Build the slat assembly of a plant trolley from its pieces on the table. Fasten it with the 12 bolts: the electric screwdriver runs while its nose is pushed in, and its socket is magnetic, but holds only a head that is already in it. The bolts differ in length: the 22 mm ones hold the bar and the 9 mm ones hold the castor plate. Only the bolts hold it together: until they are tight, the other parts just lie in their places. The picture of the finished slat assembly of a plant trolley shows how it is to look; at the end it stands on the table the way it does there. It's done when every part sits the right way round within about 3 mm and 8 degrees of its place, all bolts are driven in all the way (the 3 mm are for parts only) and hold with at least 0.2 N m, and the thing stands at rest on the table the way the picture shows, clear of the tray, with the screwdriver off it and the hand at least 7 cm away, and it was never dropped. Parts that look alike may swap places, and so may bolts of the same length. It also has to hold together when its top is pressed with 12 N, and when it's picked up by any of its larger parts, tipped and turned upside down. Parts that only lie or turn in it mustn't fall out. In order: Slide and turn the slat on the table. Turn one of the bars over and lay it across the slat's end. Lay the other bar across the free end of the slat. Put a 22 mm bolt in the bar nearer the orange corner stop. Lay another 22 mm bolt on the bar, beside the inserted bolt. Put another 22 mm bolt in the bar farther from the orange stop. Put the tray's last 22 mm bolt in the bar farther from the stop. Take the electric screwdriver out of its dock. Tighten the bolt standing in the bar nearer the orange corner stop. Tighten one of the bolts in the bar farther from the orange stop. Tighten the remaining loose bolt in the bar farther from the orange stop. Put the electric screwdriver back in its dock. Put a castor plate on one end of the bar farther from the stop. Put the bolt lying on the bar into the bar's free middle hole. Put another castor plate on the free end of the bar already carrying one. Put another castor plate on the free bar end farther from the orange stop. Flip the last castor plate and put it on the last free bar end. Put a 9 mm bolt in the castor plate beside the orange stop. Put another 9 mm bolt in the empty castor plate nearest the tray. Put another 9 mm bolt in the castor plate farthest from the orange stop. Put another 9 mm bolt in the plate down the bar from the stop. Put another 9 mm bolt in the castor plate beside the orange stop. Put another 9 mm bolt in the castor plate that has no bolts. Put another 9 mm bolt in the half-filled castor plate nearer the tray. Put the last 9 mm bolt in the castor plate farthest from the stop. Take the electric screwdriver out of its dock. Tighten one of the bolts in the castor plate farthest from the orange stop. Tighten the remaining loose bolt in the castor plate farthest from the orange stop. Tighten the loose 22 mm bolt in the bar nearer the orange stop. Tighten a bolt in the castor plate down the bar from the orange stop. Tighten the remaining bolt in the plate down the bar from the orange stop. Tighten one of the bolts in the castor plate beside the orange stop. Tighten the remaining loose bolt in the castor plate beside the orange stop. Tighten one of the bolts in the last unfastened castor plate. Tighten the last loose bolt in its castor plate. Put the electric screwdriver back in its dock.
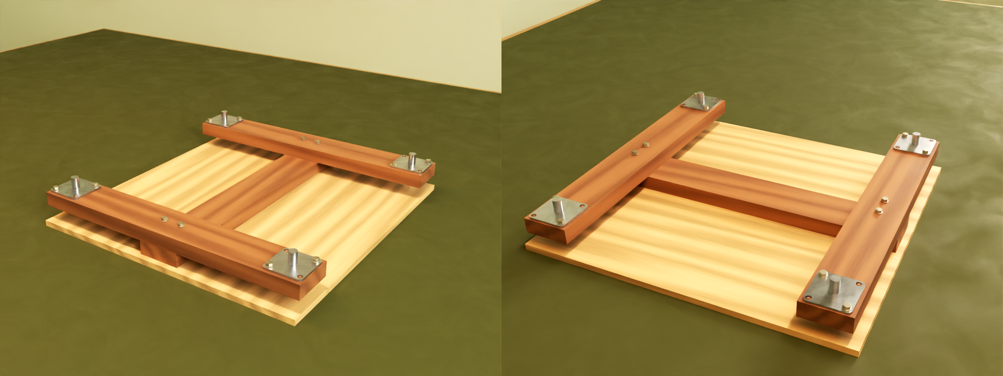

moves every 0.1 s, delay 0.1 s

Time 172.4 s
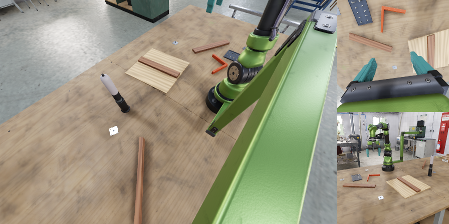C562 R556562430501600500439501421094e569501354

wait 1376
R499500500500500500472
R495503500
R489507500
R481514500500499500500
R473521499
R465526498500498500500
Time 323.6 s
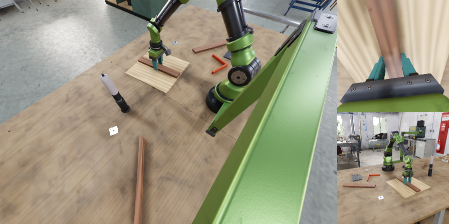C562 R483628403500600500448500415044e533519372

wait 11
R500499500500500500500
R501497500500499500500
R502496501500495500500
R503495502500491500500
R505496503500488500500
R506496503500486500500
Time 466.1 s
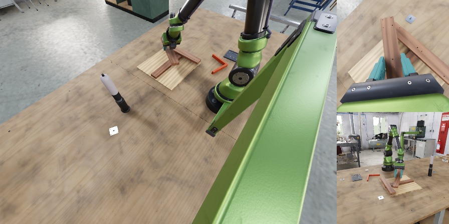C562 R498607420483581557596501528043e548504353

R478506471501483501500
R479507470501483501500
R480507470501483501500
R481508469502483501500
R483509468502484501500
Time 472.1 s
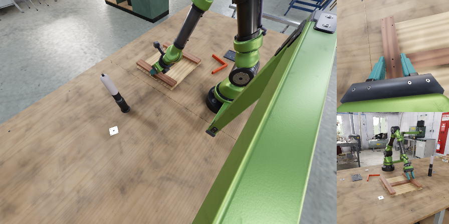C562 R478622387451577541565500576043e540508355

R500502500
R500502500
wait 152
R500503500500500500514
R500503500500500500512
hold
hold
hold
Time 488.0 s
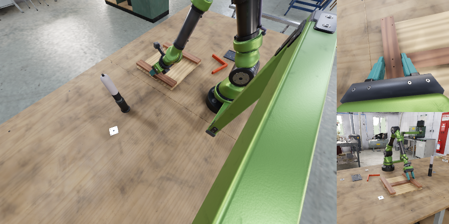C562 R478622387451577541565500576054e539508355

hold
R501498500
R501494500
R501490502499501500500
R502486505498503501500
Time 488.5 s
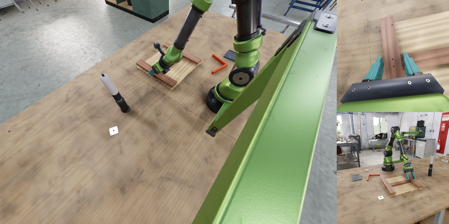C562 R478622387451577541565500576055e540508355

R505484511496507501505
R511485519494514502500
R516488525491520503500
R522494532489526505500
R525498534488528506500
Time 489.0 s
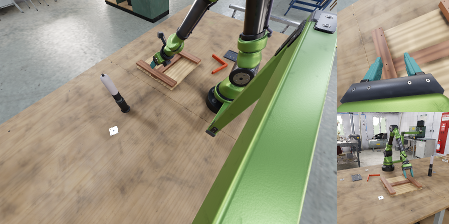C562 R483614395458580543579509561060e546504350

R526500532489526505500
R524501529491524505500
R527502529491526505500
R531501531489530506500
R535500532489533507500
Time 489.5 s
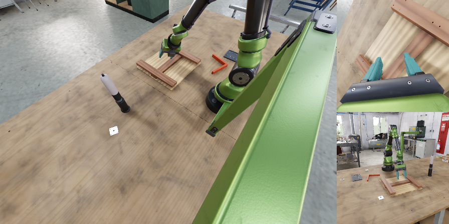C562 R496614413471585545596526513060e549504354

R537499531490533507500
R540499529490533507500
R542500528490534507500
R543500526491535507500
R546499523492535507500
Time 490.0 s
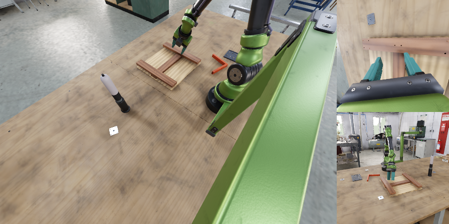C562 R518614429487590541579535449060e558505364

R548499520492535507500
R548500518493535507500
R549500516494535507500
R550499514494535507500
R550499512494536507500
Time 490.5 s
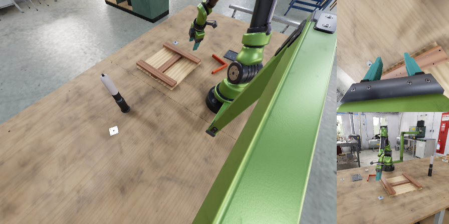C562 R543613440498595532524532408060e565506369

R550500508494536506500
R552499505494535506500
R553498504495535506500
R554499502495536505500
R553500500495537505500e506505509
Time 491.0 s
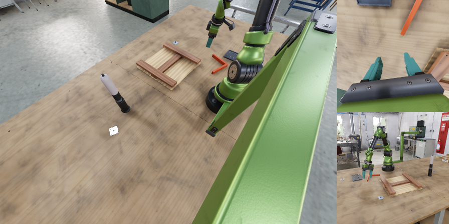C562 R572613445504598520456520412060e572508373

R551500497495536505500
R550501494495536505500e503507512
R550502491496536504500
R547501488496536504500e503508512
R545500485496534504500
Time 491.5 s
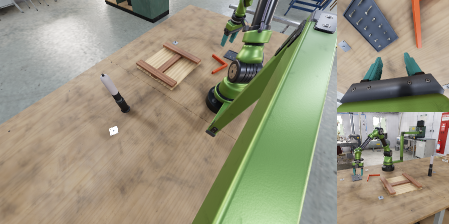C562 R600613442504600508408507461060e575511379

R538500485496529503500e504508510
R530500487497522502500e501508511
R519500492498515501500
R511500496499509501500
hold
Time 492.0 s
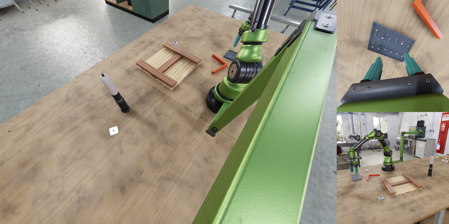C562 R619613435500600501400500509060e577515384

hold
hold
hold
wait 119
R500500499499501500460
R499500496499505500460
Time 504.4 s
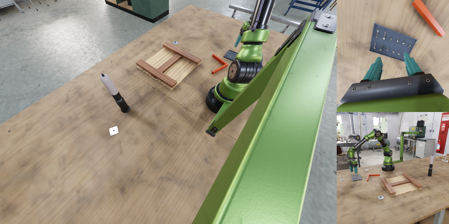C562 R620613435500600500401500512060e577515384

R498501492498510500460
R496501487497518501500
R493501482495525502464
R491500478493531502500
R490501475492535501500
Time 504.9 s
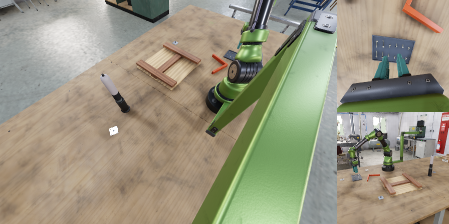C562 R618614429498600495407500537020e575515384

R490501475491536500500
R491501476491537499500e486503503
R492501478490537498500
R493500480489536497500
R494500482489536496500
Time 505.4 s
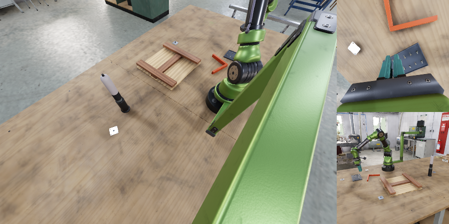C562 R613614416491598483452511587010e568515384

R495500484489536496500
R497500487488536495500
R499500491488535494500
R500500493487534493500
R501500496487534492500
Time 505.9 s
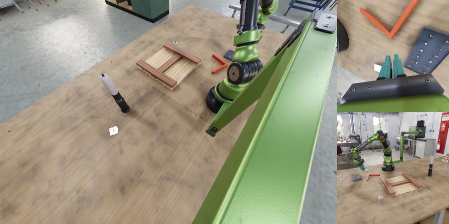C562 R611614408484594470519532593010e563521390

R502500499487534491500
R504500501486534491500
R506500503485534490500
R507500506485533489500
R508500509485532488500
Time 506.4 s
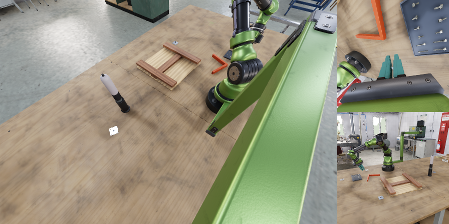C562 R612614408477588459575543550010e562532400

R509500511484531488500
R510500512483531487500
R511501513483530486500
R512501513484529486500
R511501513484527487500
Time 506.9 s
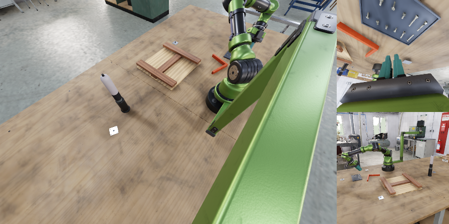C562 R618614414470580448595526486010e569547408

R509503511486522489500
R507505509490516491500
R505505506494509494500
R502504503497504497500
R501503501499502499500
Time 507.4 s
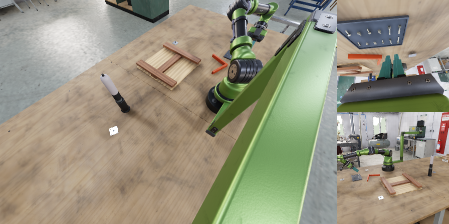C562 R622615420465574443586501449010e578556411

hold
hold
hold
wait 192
R500503500
R500508500499500501500
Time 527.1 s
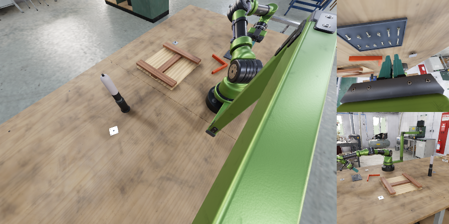C562 R622616420465574443585499447010e579557411

R499515500
R499520501498500501500
R500520501498500501500
R501517500499500501500
R500512500
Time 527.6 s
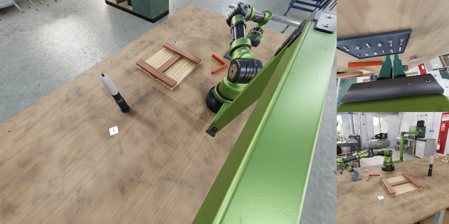C562 R622624420464572441585499448010e581563412

R500507500
R500504500
R500503500500500500490
hold
hold
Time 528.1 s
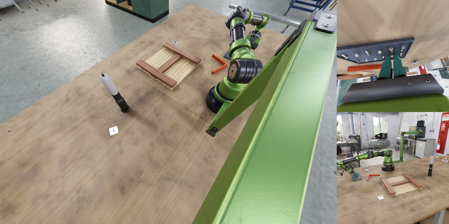C562 R622627420463571440585500448011e581566413

hold
hold
hold
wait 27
R500500500
R499496500501499500500
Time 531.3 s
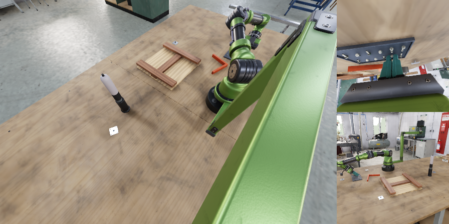C562 R622627420463571440585500447006e581566413

R494491503503496502500
R487487508507492505500e486488499
R478486514511487508500
R469487520516481511500
R461490522519476514500
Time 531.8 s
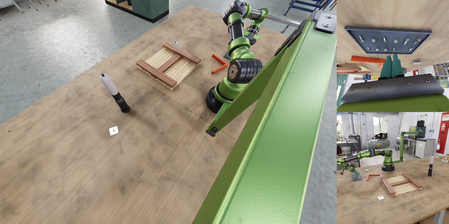C562 R615622425466576445592514463006e575561412

R455493522521473516500
R452495520522471517500
R450495517522470517500
R447495514522470517500
R446495511521470517500
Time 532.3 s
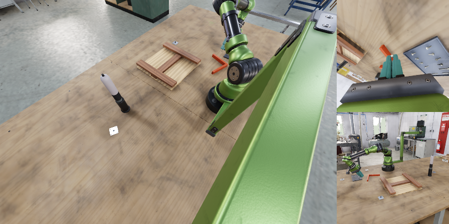C562 R589618435466585460585546526006e558548407

R445495509521470517500e475479482
R445495506521470517500
R445494503521470517500
R445493500520470518500
R445493496520470518500
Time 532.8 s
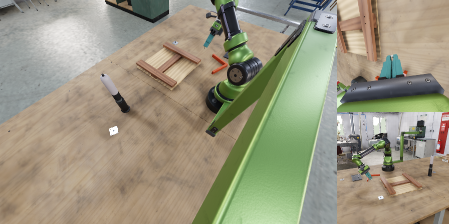C562 R559615439458586473537544582006e545535396

R445493493520470518500
R449495490519472517500
R455498489518475516500
R463501490515480514500
R473504492510485510500
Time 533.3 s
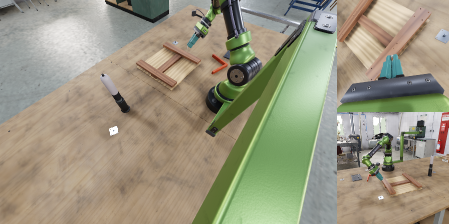C562 R531613434444579477478513597006e542525387

R484507495506491506500
R494508497503497503500
R499506499
R501503500500500500500
hold
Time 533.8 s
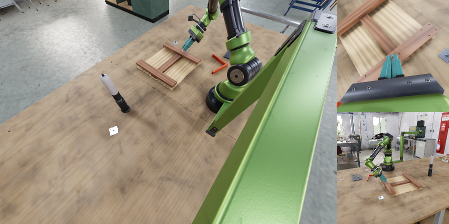C562 R525616432440576477467503594006e542525387

hold
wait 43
R499501501
R499502502
R499503502
R499503501
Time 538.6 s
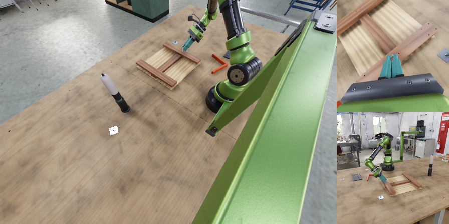C562 R525617433440577476467503594006e542526387

R499503500
R500502500
hold
R501501499
R501501499
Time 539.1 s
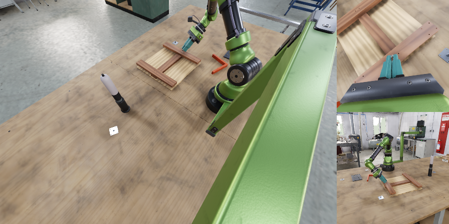C562 R525618433440577477467503594006e542527388

R501501500
R500501501
R500502501
hold
R500501500
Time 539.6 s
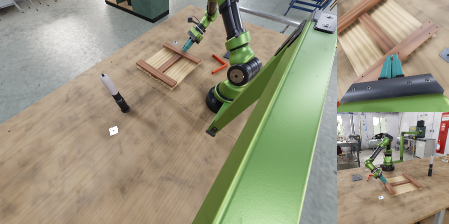C562 R525619433440576476467503594006e542527388

hold
R500501500
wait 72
R500500500500500500514
R500500500500500500504
R500499500
R501496501
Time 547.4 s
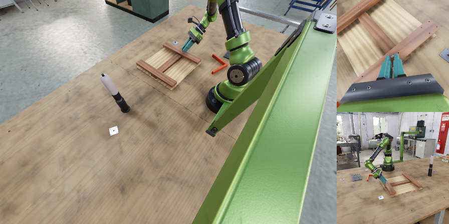C562 R525619433440577476467503594016e542527388

R504492501502500500500
R510490503505500499500e501492493
R518490506509500497500
R530492509514501496500
R540494510517501494500
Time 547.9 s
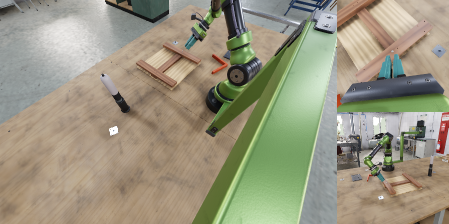C562 R531615435442580485467494594010e543524385

R548497510520501491500
R553500509521501489500
R555502507520500487500
R556502504519500485500
R556501501518500483500e507490488
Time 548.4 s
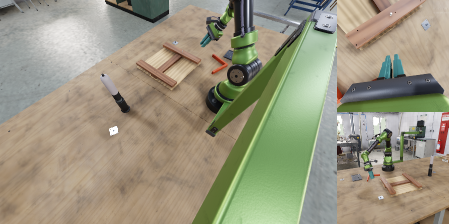C562 R559614440458589518463466587010e549515379

R556501497516500482500
R555501493514500480500
R555500490512500478500
R554499487510500476500
R553500483507500475500e506493489
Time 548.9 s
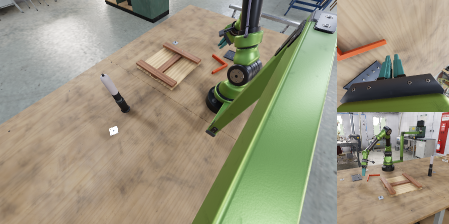C562 R589614436492590543448459575010e554510372

R552499480505500475500
R552499477502500474500e496500498
R548501473499501474500
R543502473498501475500
R536502478497501479500
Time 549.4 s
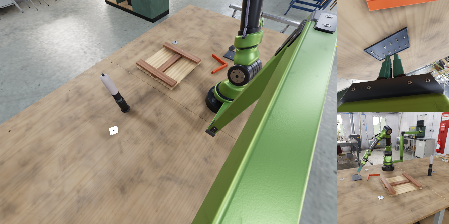C562 R617614424533582547435484574010e553509371

R527502484497501484500
R516503490498501490500
R508503495499501495500
R503502498
hold
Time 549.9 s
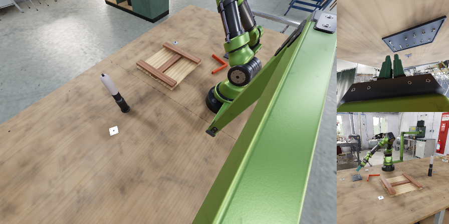C562 R627616417550575543434501575010e538524383

hold
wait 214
R500503500501500499500
R500508501
R501514501501500499500
R502518501502500498500
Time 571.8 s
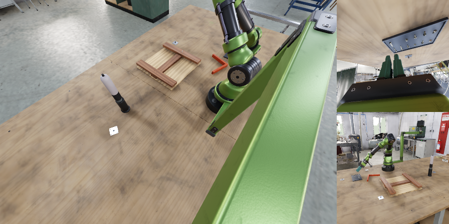C562 R627618417551574544434501575010e537528386

R501519501
R500515500501500499500
R499509500
R499504501
R498502502
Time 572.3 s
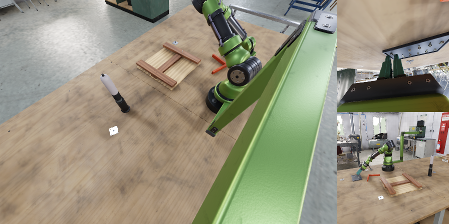C562 R628626417553572545435500576010e533541393

R498503502
R499503501
R500502500
R501502500
hold
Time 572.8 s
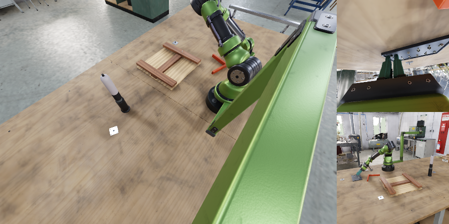C562 R627627418553572545434500576010e532543394

R500501500500500500490
hold
hold
hold
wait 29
R500498501e503493498
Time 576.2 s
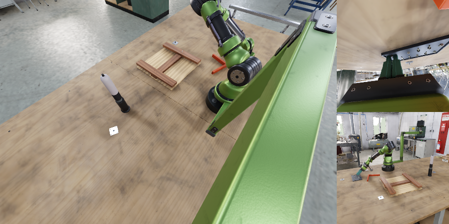C562 R627627418553572546435500576006e532543394

R499494502500499501500
R493490507500498504500
R485488512499497508500
R474489518498496514500
R465492522497495518500
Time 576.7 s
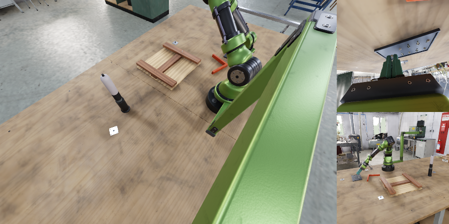C562 R622623422544577546432495573006e536532389

R463495523496494519500e551450467
R465495522496494517500e550464473
R465494522496494516500
R461496521494495517500
R457498518492495517500
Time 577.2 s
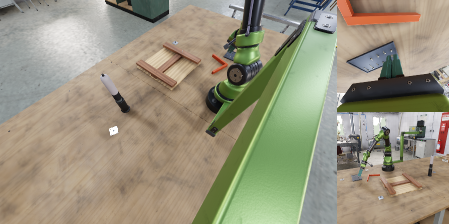C562 R603619435512589544429477567006e558510375

R453498515489495517500
R449497514487494518500
R446496512486494517500
R445496509485494516500
R445495505483494515500
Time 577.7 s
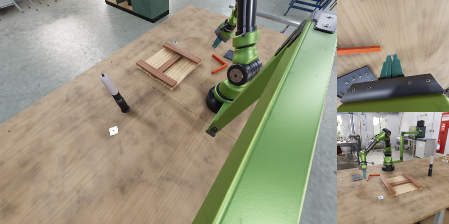C562 R575618443479595522431470566006e553514379

R446494502483495513500
R446493499482495511500
R447493496481494510500
R447494493480494509500
R447494492480494507500
